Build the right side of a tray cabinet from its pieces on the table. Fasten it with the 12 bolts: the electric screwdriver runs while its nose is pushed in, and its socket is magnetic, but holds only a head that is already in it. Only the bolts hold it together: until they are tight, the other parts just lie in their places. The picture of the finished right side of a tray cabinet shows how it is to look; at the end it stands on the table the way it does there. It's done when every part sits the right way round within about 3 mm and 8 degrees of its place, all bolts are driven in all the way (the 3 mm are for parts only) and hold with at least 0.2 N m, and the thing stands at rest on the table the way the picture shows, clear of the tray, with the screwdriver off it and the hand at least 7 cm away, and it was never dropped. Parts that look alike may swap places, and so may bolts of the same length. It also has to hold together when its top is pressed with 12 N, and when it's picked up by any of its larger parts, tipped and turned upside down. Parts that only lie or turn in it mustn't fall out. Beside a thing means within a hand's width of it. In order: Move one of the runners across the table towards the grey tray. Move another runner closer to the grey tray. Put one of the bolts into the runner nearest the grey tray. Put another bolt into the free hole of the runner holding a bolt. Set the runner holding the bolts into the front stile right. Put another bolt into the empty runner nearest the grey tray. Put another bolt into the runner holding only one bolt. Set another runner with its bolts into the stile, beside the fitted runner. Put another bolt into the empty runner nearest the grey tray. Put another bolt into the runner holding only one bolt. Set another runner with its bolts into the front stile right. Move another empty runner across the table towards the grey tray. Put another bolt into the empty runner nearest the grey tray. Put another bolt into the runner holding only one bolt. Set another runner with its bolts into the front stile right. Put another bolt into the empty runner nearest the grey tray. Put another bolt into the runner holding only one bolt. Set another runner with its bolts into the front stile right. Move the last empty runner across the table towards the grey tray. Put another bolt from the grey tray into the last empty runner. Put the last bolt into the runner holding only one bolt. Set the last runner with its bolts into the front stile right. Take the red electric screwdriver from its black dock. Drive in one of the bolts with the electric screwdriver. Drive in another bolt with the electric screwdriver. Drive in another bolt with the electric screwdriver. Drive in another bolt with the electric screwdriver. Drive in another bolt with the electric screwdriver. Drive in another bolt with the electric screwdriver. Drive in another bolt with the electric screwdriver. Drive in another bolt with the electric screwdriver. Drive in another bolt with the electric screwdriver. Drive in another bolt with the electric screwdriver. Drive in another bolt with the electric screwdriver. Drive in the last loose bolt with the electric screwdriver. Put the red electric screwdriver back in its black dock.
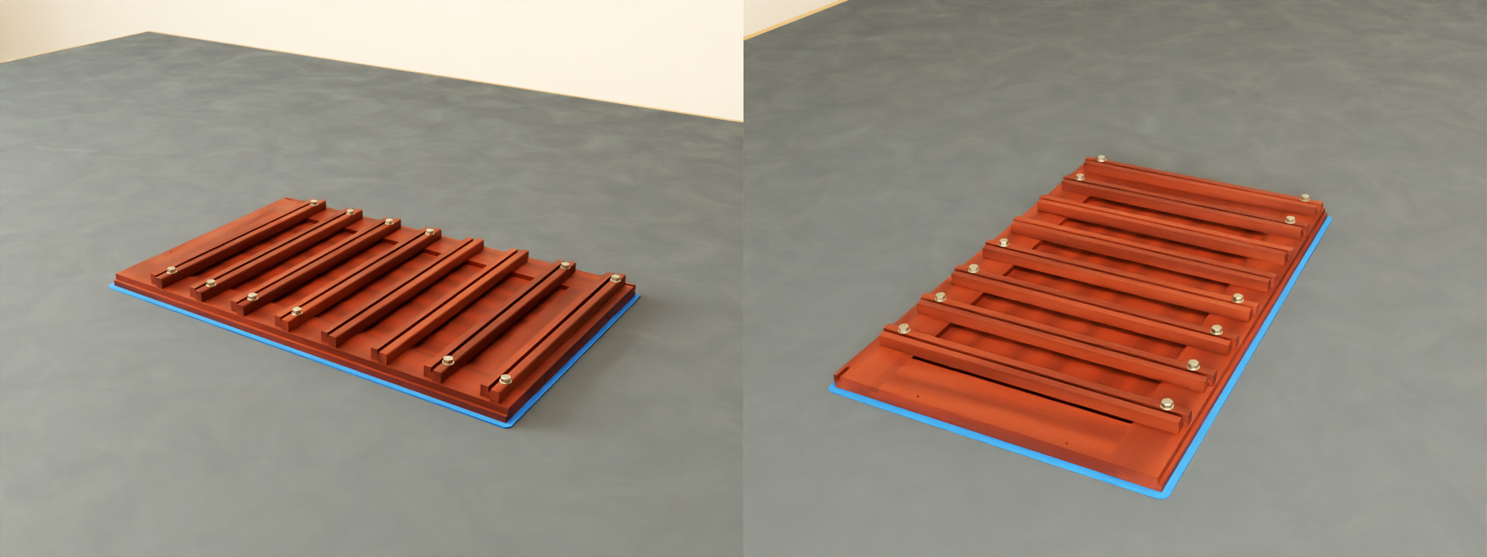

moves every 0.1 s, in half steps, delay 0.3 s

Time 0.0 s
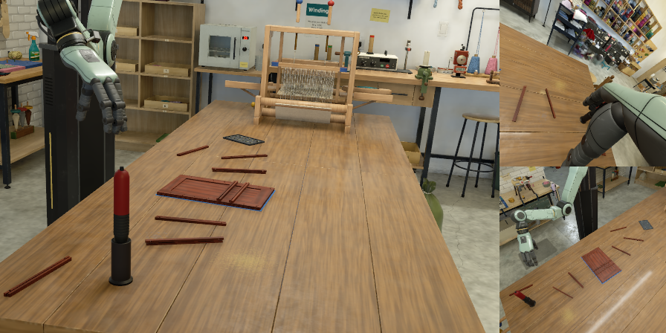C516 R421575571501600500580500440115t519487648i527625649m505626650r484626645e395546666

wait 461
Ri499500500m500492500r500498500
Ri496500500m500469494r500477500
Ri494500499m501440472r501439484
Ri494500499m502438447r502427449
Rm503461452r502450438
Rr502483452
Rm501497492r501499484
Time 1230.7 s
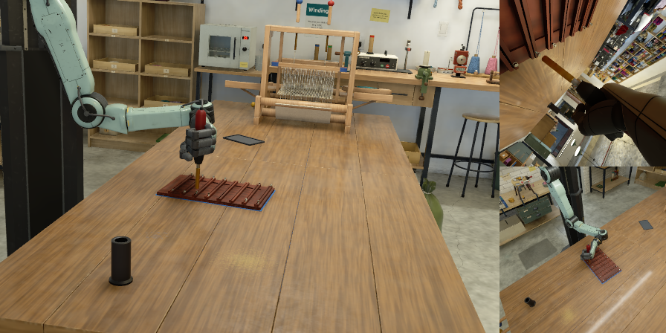C516 R460604628440507421580512441000t544578621i527550578m507549578r487543574e385594685

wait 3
Rr499506488
Rt497507496
Rm499502495
R500504500
R500514500
R499516499
R497510500
hold
Rt498507495
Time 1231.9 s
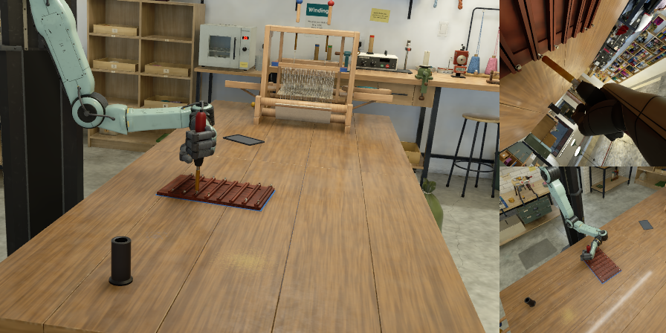C516 R460607628440507421580512441000t544578622i527550578m507549578r487543574e385594685

Rm500502494
hold
hold
R500504500m501502495
R499506499
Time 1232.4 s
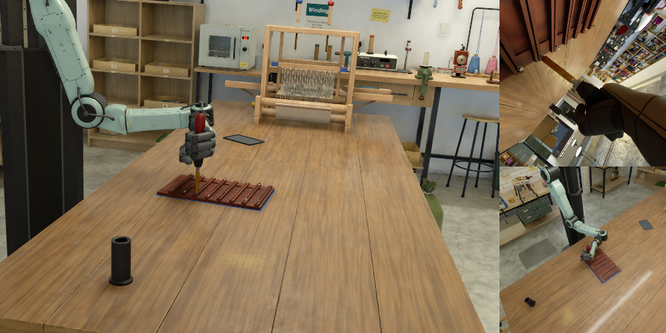C516 R460607628440508421580512441000t544578622i527550578m507549578r487543574e385594685

R499508499
R499508499
R499510499
R499510499
R499508499
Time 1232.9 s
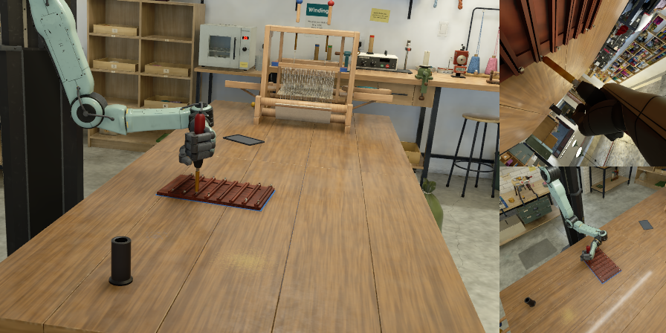C516 R460608628440509421580512441000t544578622i527550578m507549578r487543574e384594685

Rr499507489
hold
R500506500
Rm500502494
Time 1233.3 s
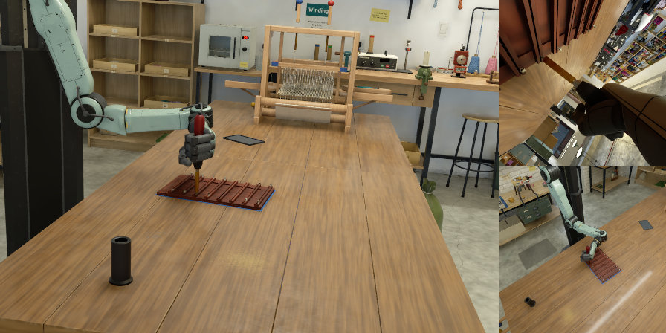C516 R460608628440509421580512441000t544578622i527550578m507549578r487543574e384594685

hold
hold
R499506501
hold
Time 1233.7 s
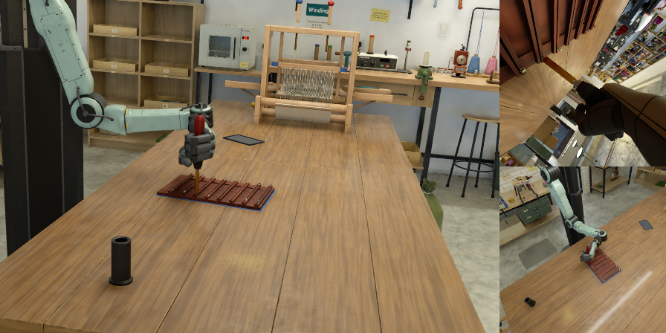C516 R460608628440509421580512441000t544578622i527550578m507549578r487543574e384594685

R500506500
hold
R500506500r500507489
hold
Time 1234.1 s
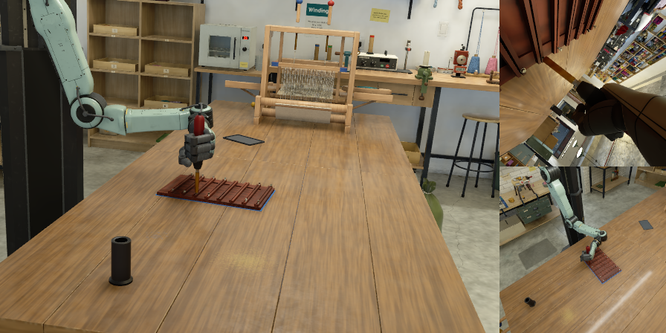C516 R460608628440509421580512441000t544578622i527550578m507549578r487543574e384594685

R500506500m499502495
hold
R500506500
hold
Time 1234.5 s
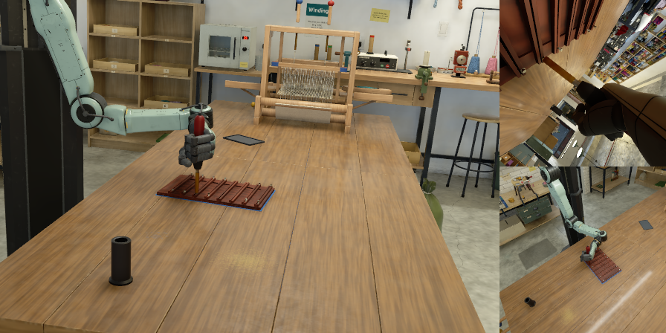C516 R460609628440509421580512441000t544578622i527550578m507549578r487543574e384594685

R499508501
Rm500502495
R500506500
hold
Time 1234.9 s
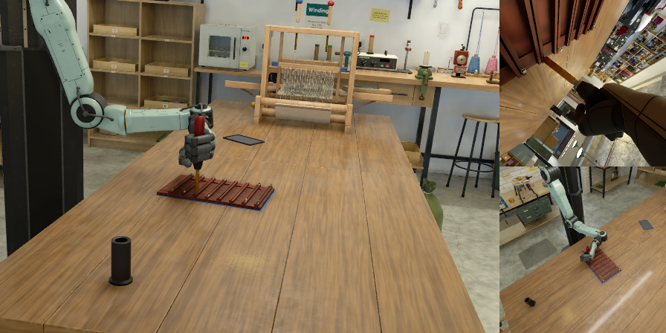C516 R460609628440509421580512441000t544578622i527550578m506549578r487543574e384594685

Rm501502495
hold
hold
Rr499506488
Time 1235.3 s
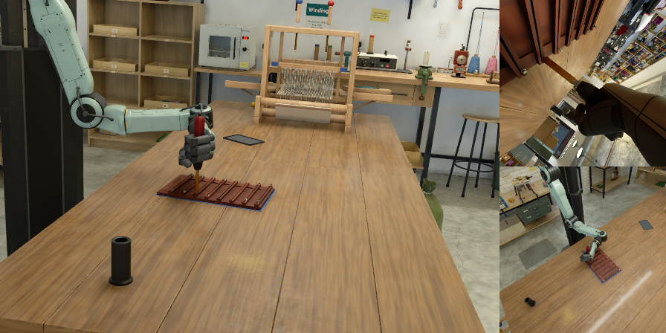C516 R460609628440509421580512441000t544578622i527550578m507549578r487543574e384594685

hold
R499506501t497507495
hold
R500508500
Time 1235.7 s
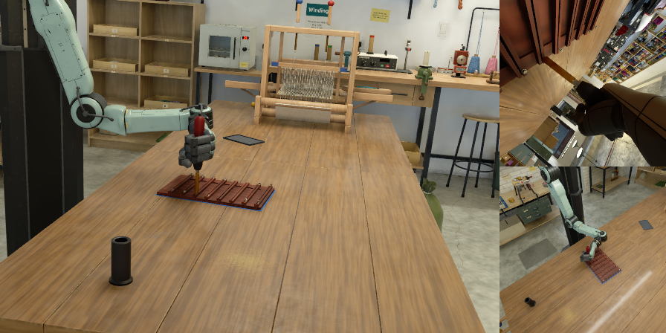C516 R460609628440509421580512441000t544578622i527550578m507549578r487543574e384594685

hold
Rm500502494
hold
hold
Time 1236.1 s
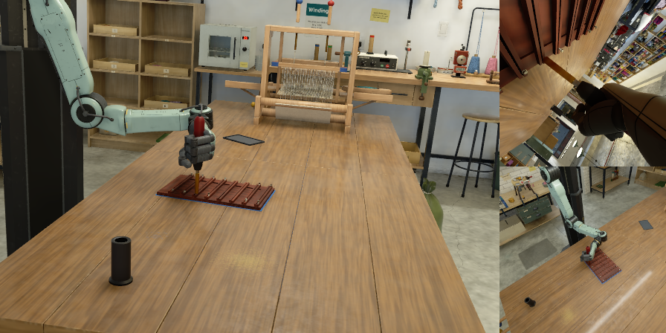C516 R460609628440509421580512441000t544578622i527550578m507549578r487543574e384594685

hold
R499506501
hold
hold
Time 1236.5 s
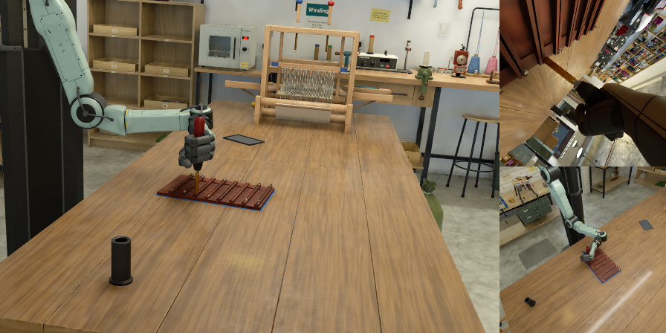C516 R460609628440509421580512441000t544578622i527550578m507549578r487543574e384594685

R500506500
hold
Rr499507489
Rm499502495
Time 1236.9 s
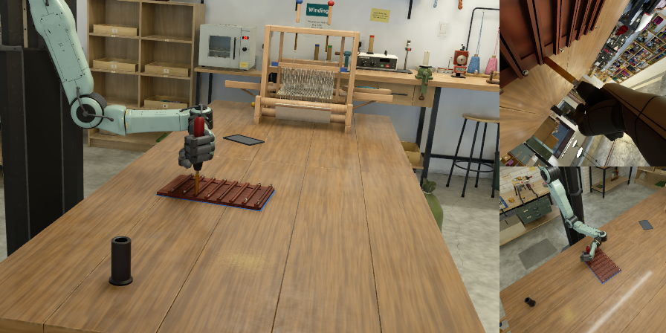C516 R460609628440509421580511441000t544578622i527550578m507549578r487543574e384594685

hold
hold
hold
hold
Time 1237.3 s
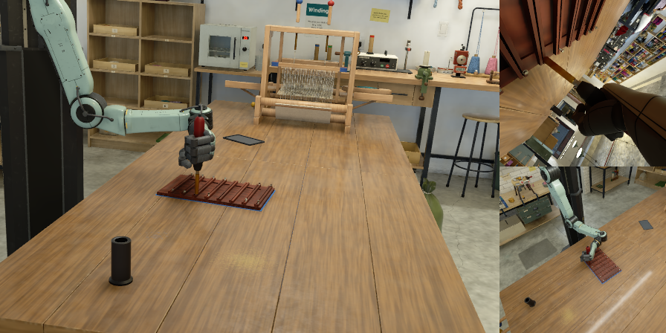C516 R460609628440509420580511441000t544578622i527550578m507549578r487543574e384594685

Rm500502495
hold
Rt498507495
Rm501502495
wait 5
Rr500507488
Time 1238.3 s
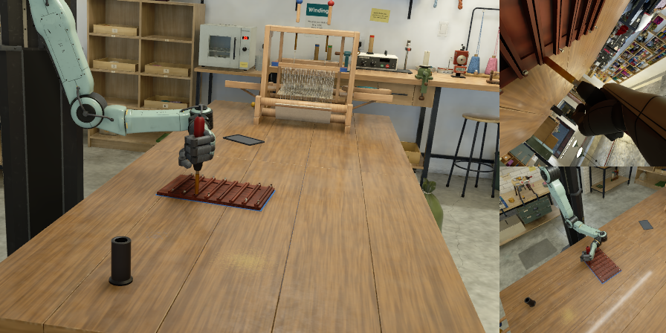C516 R460609628440509421580512441000t544578622i527550578m507549578r487543574e384594685

hold
hold
hold
hold
hold
Rm500502494
hold
hold
hold
hold
Rm499502495
hold
hold
hold
hold
Rm500501495r499506488
hold
hold
hold
Rm501502494
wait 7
Rt497506496
Rm500502495
hold
hold
hold
hold
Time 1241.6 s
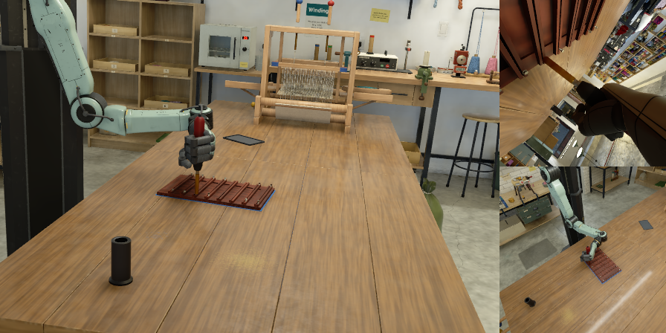C516 R460609628440509421580512441000t544578622i527550578m507549578r487543574e384594685

hold
hold
hold
hold
hold
Rr500507489
Ri501504487
Rt498506496m499502495
hold
hold
hold
hold
Rm500502495
Rt498507495
Rr499506489
hold
Rm501502495
hold
Ri501504488
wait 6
Rm500502495
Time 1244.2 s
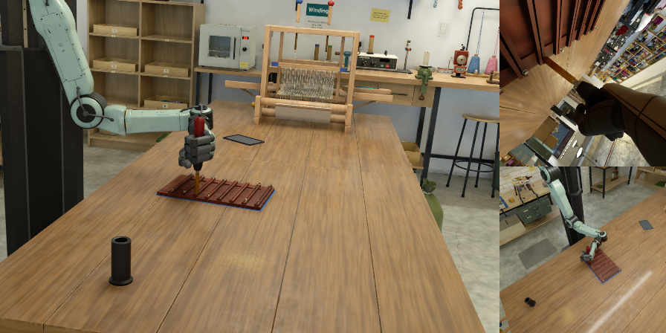C516 R460609628440509421580512441000t544578622i527550578m507549578r487543574e384594685

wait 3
R500500503
R508496500500500508500
R526496495505500523500
R538496491509500533500
R543498490510500537500m499502495
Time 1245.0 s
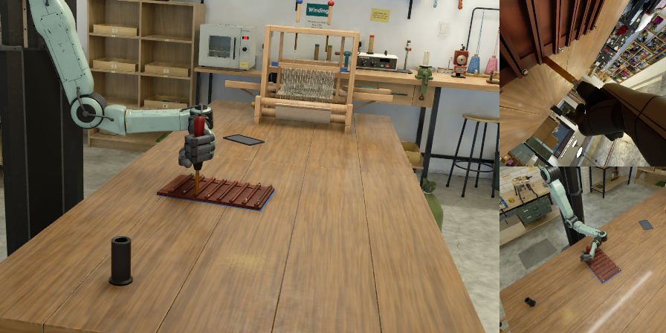C516 R460609628440509421580512441000t544578622i527550578m507549578r487543574e384594685

R544500488513500537500
R543504487513498537500
R536504488512498530500
R517500495508500514500
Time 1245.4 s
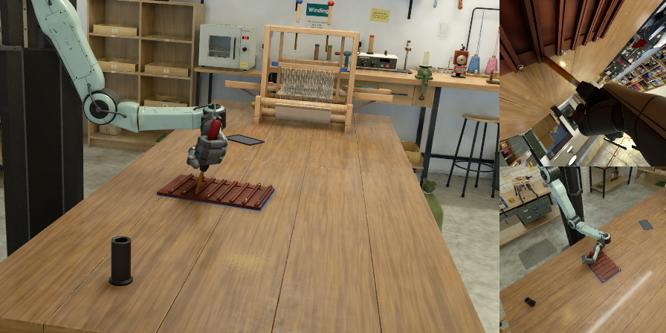C516 R468608626439499421574535442000t544578622i527550578m507549578r487543574e394590685

R504492499
R499488501m500502495
R499486501502498496500
R500486500500496494500
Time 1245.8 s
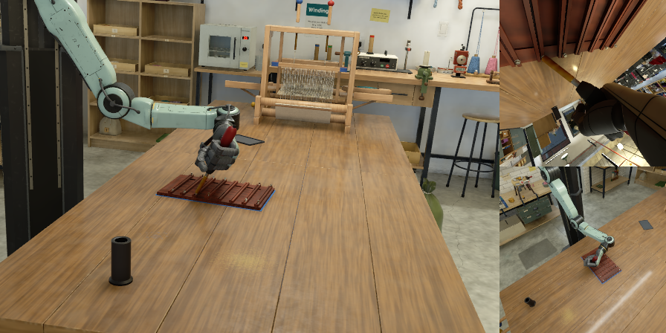C516 R474608624440492421566551445000t544578622i527550578m507549578r487543574e405584684

R500486500499494490500t497507495
R499486501498488480500i500504488
R496488501496484470500m501502494
R494492503495482469500
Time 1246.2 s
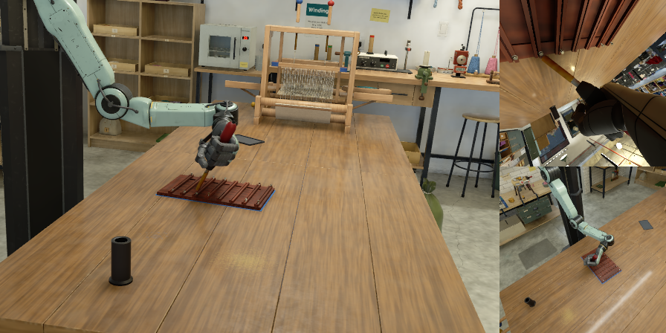C516 R474605624442494419570548447000t544578622i527550578m507549578r487543574e402586684

R496496501495482469500
R496498498495482469500
R496498498495484472500
R496500501496488479500
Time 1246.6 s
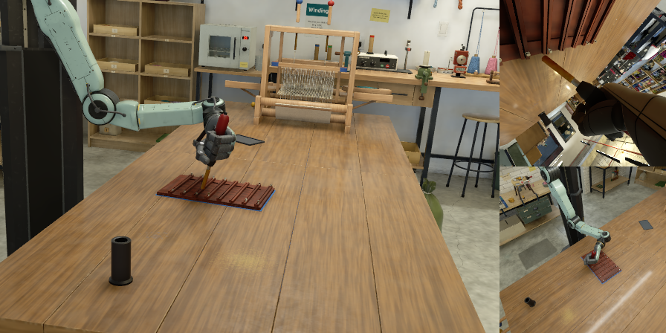C516 R474604624452503412585529455000t544578622i527550578m507549578r487543574e391591684

R497500500498492486500i501504488
Rt498507495m500502495
hold
hold
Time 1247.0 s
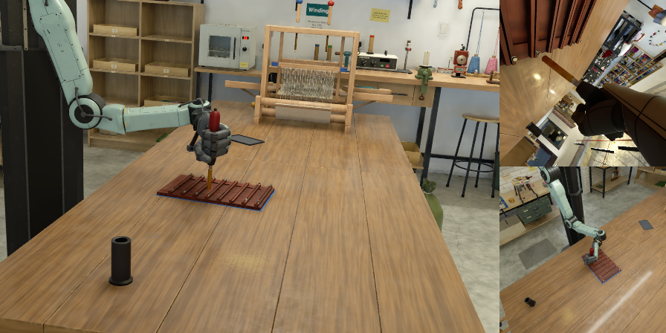C516 R474604624461507408592513462000t544578622i527550578m507549578r487543574e383594684

hold
hold
hold
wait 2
Rm499502495
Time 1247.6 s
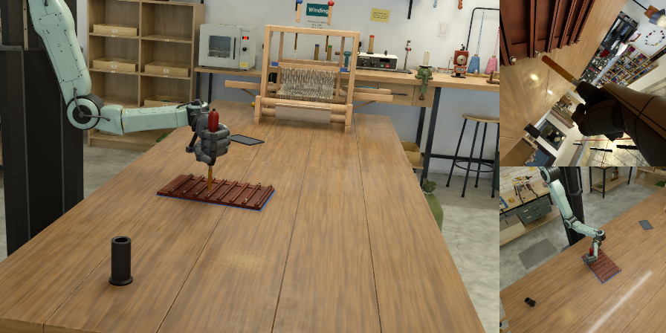C516 R474604624462507408592512463000t544578622i527550578m507549578r487543574e382595684

hold
hold
Rr500507488
hold
R500504500m500502495
R500512500
R499516499
R499512499
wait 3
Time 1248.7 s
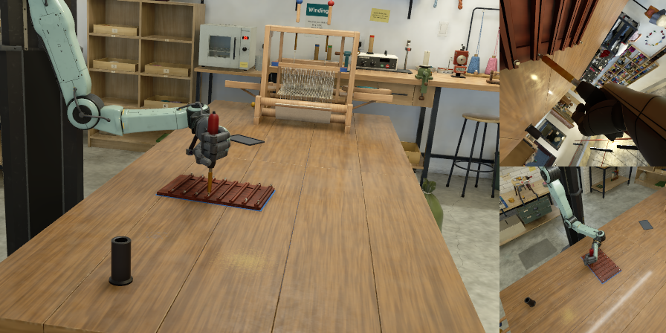C516 R474606624462507408592512463000t544578622i527550578m507549578r487543574e382595684

Rm501502495
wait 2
R500504500r499506488
R499508499
R499508499m500502495
R497508497
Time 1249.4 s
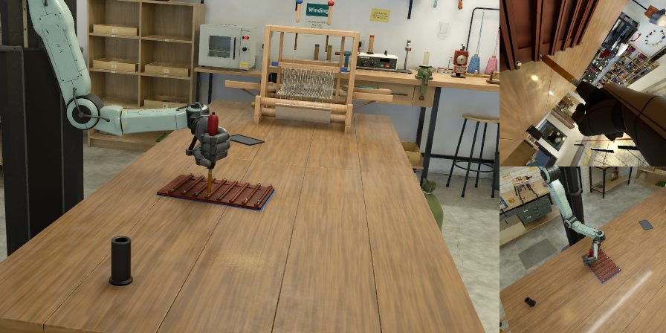C516 R474607623462508408592512463000t544578622i527550578m507549578r487543574e382595684

R499510499
R499510499i501504488
Rr499507489
R500506500
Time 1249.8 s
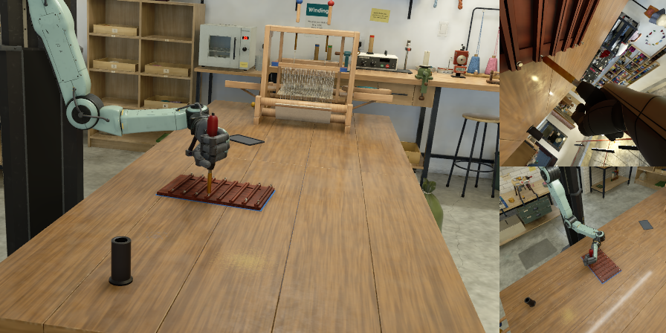C516 R473608623462509408592512463000t544578622i527550578m507549578r487543574e382595684

hold
hold
R500506500
hold
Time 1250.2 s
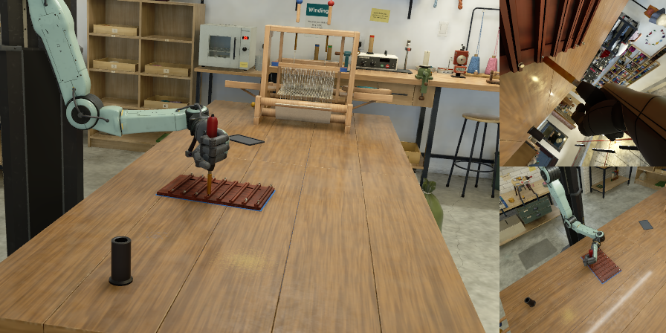C516 R473608623462509408592512463000t544578622i527550578m507549578r487543574e381595684

hold
Rm499502495
R500506500
hold
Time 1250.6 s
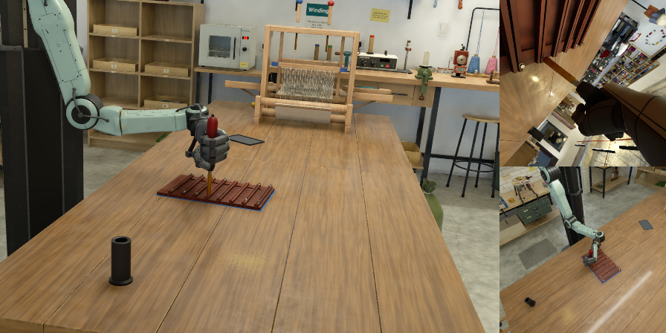C516 R473608623462509408592512463000t544578622i527550578m507549578r487543574e381595684

Rm500502495
R500506500r500507489
hold
hold
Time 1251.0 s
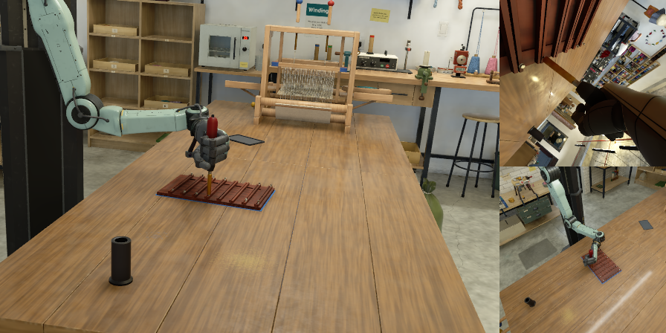C516 R473609623462509408592512463000t544578622i527550578m506549578r487543574e382595684

hold
hold
R500506500
hold
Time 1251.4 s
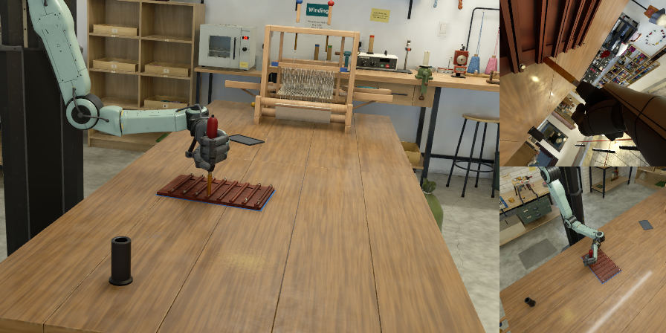C516 R473609623462509408592512463000t544578622i527550578m507549578r487543574e382595684

Rm501502495
hold
R499506501
hold
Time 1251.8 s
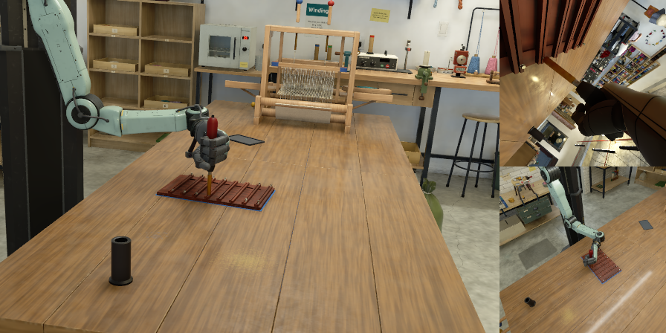C516 R474609623462509408592512463000t544578622i527550578m507549578r487543574e382595684

R500506500
Rm500502495
hold
Rr499507489
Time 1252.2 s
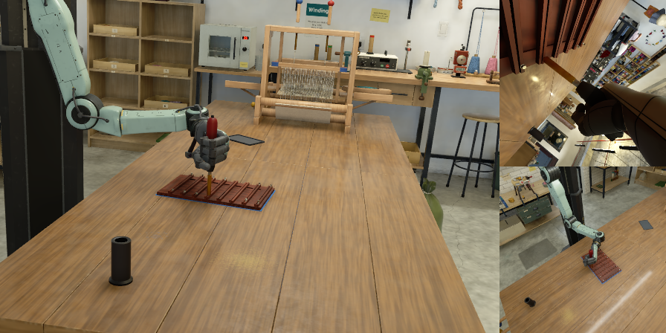C516 R473609623462509408592512463000t544578622i527550578m507549578r487543574e381595684

R500506500
hold
R500506500
hold
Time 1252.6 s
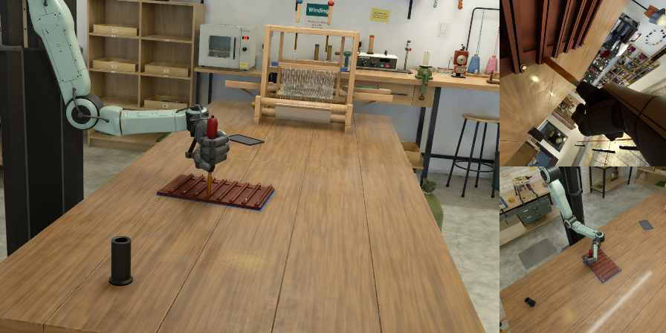C516 R473609623462509408592512463000t544578622i527550578m507549578r487543574e382595684

hold
Rt498507496
R500506500
hold
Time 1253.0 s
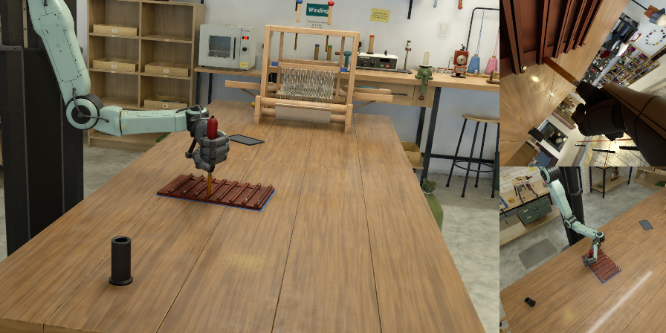C516 R473609623462509408592512463000t544578622i527550578m507549578r487543574e382595684

hold
Rt498507495
R500506500
Rt498507494m499502495
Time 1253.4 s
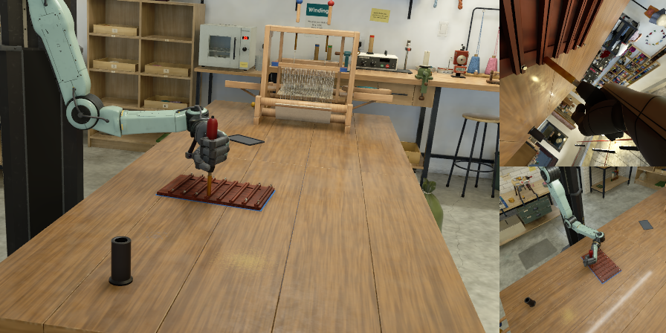C516 R473609623462509408592512463000t544578623i527550578m507549578r487543574e382595684

hold
Ri502504488
hold
Rm500502495
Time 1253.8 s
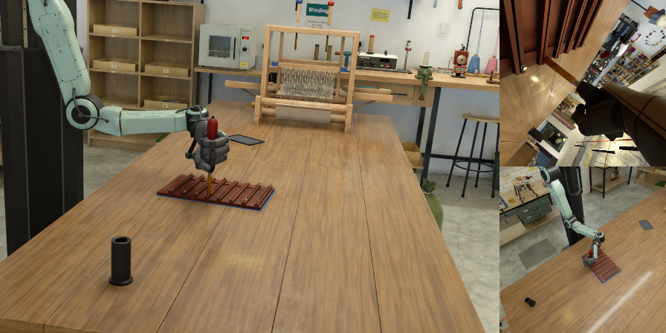C516 R474610623463509408592512464000t544578622i527550578m507549578r487543574e381595684

hold
hold
hold
Ri501504488
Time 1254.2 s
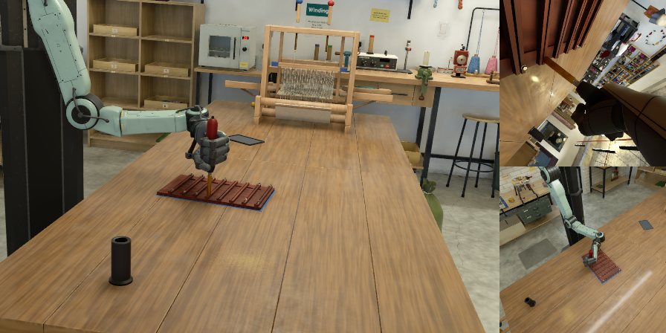C516 R474610623462509408592512463000t544578621i528550578m507549578r487543574e382595684

Rt497506496m501502495
hold
hold
hold
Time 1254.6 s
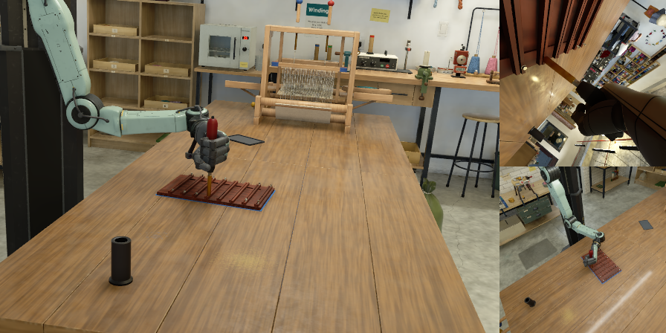C516 R474610623462509408592512463000t544578621i527550578m507549578r487543574e382595684

hold
Rm500501494
Ri500505488
hold
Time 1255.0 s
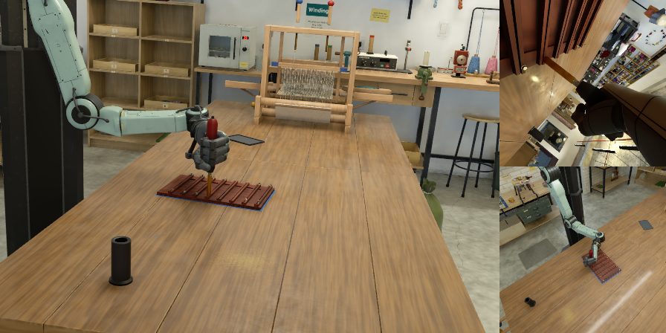C516 R474610623462509408592512463000t544578622i527550578m507549578r487543574e382595684

hold
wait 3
Ri501504488
hold
hold
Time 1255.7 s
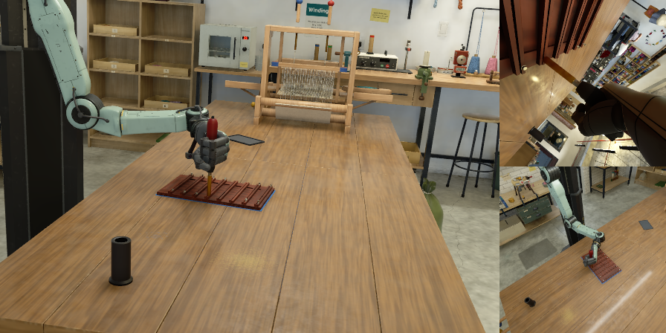C516 R474610623462509408592512463000t544578622i527550578m507549578r487543574e382595684

Rt498506496m500502495
hold
hold
hold
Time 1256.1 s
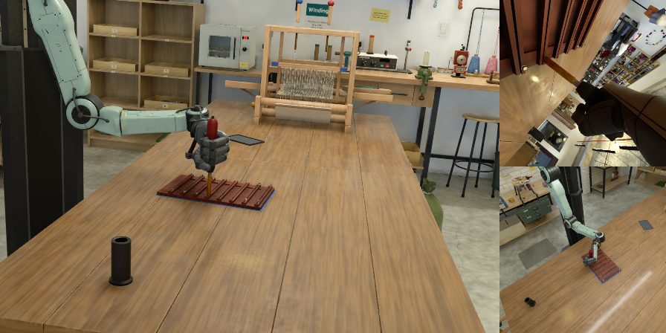C516 R474610623462509408592512463000t544578622i527550578m507549578r487543574e382595684

Ri502504488
Rr500507488
hold
hold
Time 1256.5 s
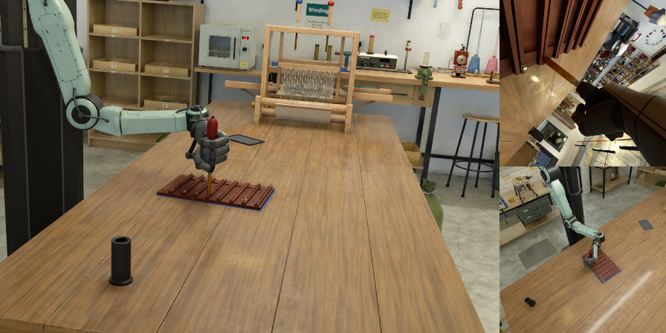C516 R474610623462509408592512463000t544578622i527550578m507549578r487543574e382595684

hold
R499504501
R500500503t497506497
R508498500500500508500i501505488
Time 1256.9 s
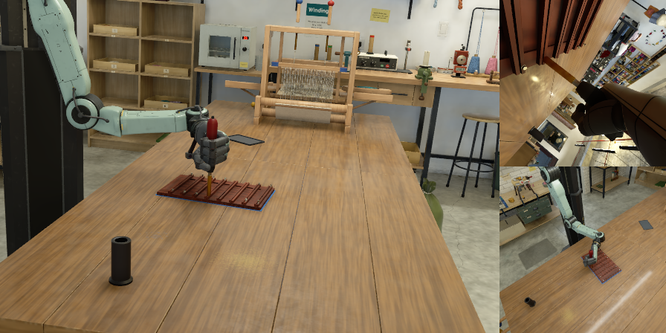C516 R474610623462509408592512463000t544578622i527550578m507549578r487543574e382595684

R527498496505500523500
R538500491510500534500
R544504488512500538500
R544508488513498537500t498507495
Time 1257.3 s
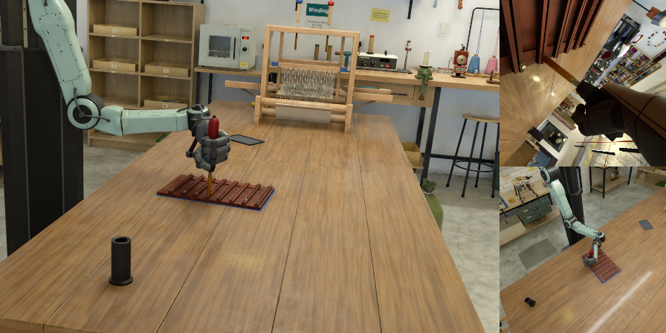C516 R476609623461508408591519463000t544577623i527550578m507549578r487543574e385594684

R541512488513498537500
R531508489511500529500
R516502496505500514500i500504488r499506488
R503494500t497507495
